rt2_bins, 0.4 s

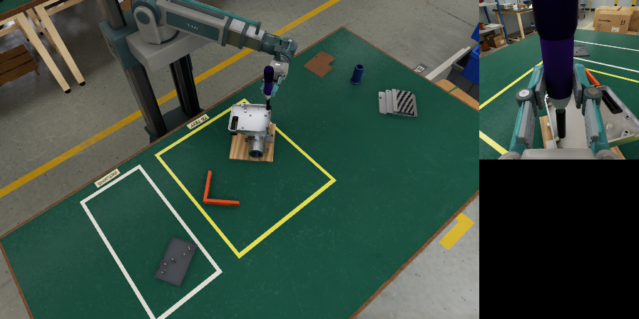R 607 119 244, 51 -86 0, -86 -51 0, 29. Base. Camera 1283 -489 1185, -45 31 -84, 62 78 -5

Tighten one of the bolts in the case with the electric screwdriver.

0 130 129 121 128 128 128 255 128 128 128
